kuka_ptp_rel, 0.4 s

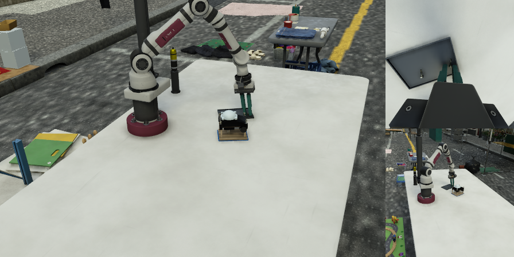R joints -37 45 104 -17 28 -58, 358 245 777, 14 2 -99, 98 11 14, 12. Camera 815 -1242 1535, -39 79 -47, 91 42 -4

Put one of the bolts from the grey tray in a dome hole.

PTP_REL {A1 0.00, A2 -0.06, A3 0.02, A4 0.03, A5 0.09, A6 -0.08}
GRIP(0.0)
